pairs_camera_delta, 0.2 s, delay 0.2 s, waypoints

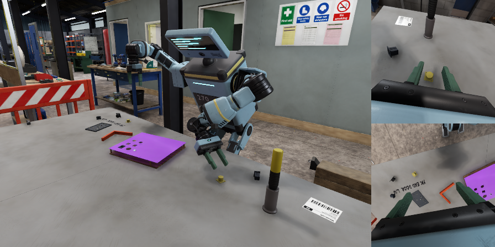R -330 -267 1471, 0 95 32, 70 23 -68, 110. L 138 165 910, 42 74 -53, -87 16 -46, 46. Base. Camera 523, 0 -95 -32

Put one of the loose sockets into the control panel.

R: position x=+0 y=+0 z=+0 | L: position x=+0 y=+28 z=+10 rotation rx=-0.1 ry=-0.2 rz=+0.2 grip=-13 | base forward=+0 left=+0 turn_left=+0.0
